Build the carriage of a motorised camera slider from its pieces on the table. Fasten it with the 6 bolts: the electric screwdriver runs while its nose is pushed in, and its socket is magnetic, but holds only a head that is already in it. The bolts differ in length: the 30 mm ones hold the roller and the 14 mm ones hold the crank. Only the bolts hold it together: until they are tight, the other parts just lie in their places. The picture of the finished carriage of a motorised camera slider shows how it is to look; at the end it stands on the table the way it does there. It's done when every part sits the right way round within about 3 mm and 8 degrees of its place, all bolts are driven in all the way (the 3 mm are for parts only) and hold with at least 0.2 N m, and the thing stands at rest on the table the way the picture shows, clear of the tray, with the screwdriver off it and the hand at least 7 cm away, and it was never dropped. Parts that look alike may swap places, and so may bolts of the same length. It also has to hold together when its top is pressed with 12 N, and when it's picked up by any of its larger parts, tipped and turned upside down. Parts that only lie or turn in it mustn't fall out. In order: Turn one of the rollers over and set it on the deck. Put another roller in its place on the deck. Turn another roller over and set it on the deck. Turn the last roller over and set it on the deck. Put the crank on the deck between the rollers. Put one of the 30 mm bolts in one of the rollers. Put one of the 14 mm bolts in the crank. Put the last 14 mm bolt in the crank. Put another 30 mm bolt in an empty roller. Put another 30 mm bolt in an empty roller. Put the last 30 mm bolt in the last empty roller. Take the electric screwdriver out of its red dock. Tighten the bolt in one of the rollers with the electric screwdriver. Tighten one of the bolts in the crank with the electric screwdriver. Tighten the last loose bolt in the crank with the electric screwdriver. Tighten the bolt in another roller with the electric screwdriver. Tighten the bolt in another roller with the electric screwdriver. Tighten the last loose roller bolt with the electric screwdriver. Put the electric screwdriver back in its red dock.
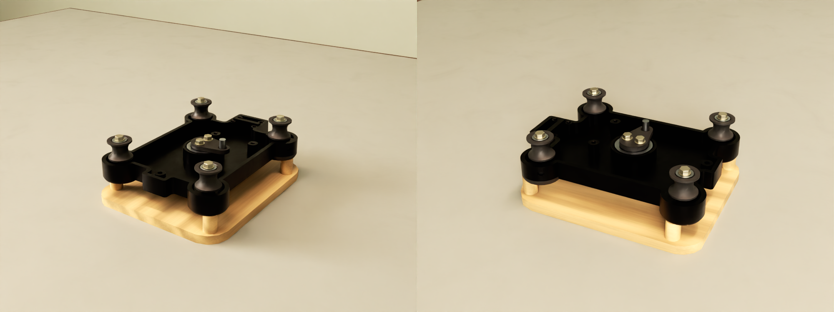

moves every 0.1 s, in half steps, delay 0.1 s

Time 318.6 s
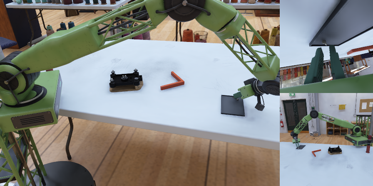C531 R598660493468568566409498458020e530541459

R501518502500500500495
R498516501
R497510500
R500506500
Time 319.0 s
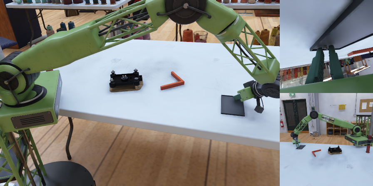C531 R597664494468568566409498458014e531544459

hold
R500500500500500500493
R500500500500500500486
hold
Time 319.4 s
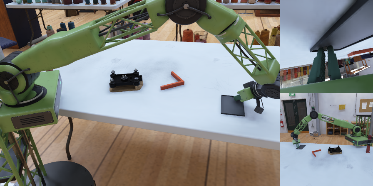C531 R597664494468568566409498458009e531544459

hold
hold
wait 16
R498492501
R496478501
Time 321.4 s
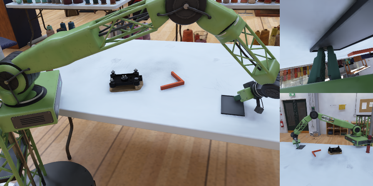C531 R597664494468568566409498458008e531543459

R478468506498502501500
R448468513491508505500
R429472519485516510500
R431478518482522513500
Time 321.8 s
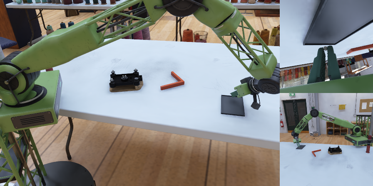C531 R592658495469569565408496461008e528535460

R438488514479524516500
R442490513478524517500
R444490515478524517500
R445490516478524517500
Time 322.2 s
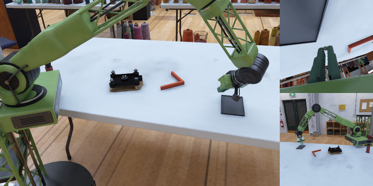C531 R577654499473576559404479482008e519516466

R444490517478524517500
R445490516478526517500
R446488518478526514500
R445488516478524514500
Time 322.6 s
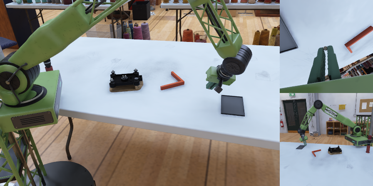C531 R566652502474581552405468502008e514508470

R442486516478524517500
R442488516478526517500
R442488519478524517500
R444488517479524516500
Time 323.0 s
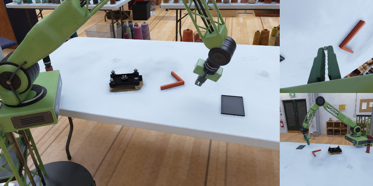C531 R552649507473587542413459529008e505497478

R444490517479524516500
R444490517478526517500
R444490517478526517500
R444492517478524517500
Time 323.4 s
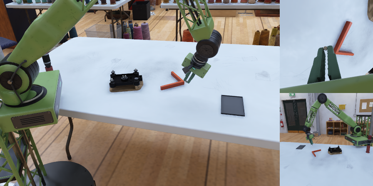C531 R541647510471589534424456549008e501492483

R446492518478524517500
R446492520479526516500
R443492520479526516500
R445490519478524517500
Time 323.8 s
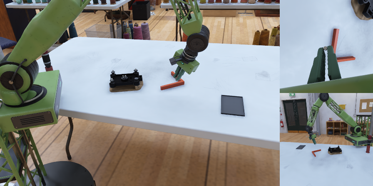C531 R529645514466590526441458569008e496487490

R448490519479524518500
R445490519480526517500
R444492517479526516500
R445490519478524517500
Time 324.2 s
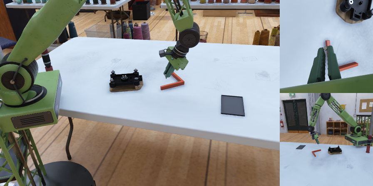C531 R516643519458589518463465586008e491483497

R448490519478524517500
R448490519478526517500
R448490519479526516500
R448492519479524516500
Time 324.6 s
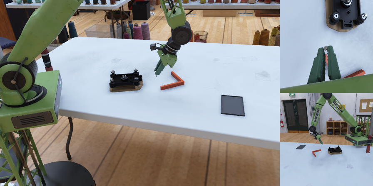C531 R506641523452587513482476595008e488482502

R448494519479524516500
R445494519479526518500
R438496520480524517500
R429502522484520512500
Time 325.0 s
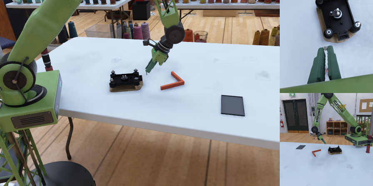C531 R494640527444582509503491600008e486482507

R439514521489514509500
R467526510494506505500
R490528504
hold
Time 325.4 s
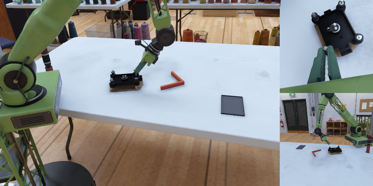C531 R483643531439579508513501599008e486483513

hold
R500500500
hold
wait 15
R503504500
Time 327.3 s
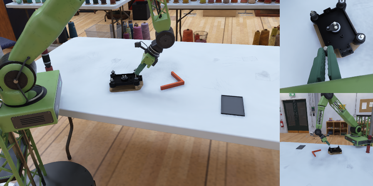C531 R482644531439579508513501599008e487485514

R503508500
R503508500
R500504500
R500504500
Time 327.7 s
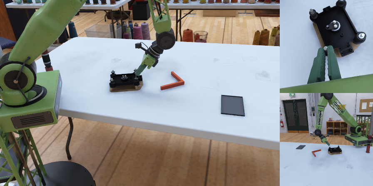C531 R483646531439579508513501599008e488486514

R500504500
R500504500
hold
R500502500
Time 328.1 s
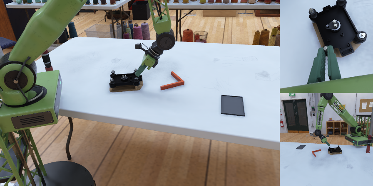C531 R483646531439579508513501599008e489486514

R500504500
R500506500
R500506500
R500506500
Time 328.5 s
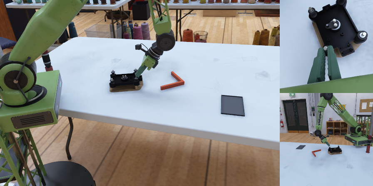C531 R483647531439579508513501599008e489487514

R500508500
R500508500
R500510500
R500510500
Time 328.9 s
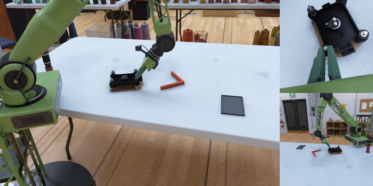C531 R483649531439579508513501599008e491489515

R500510500
hold
hold
hold
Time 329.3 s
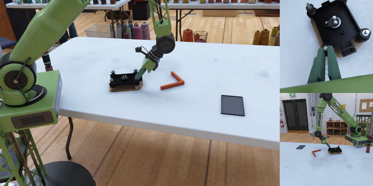C531 R483650531439579508513501599008e491490515

hold
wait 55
R500500500500500500514
R500500500500500500505
hold
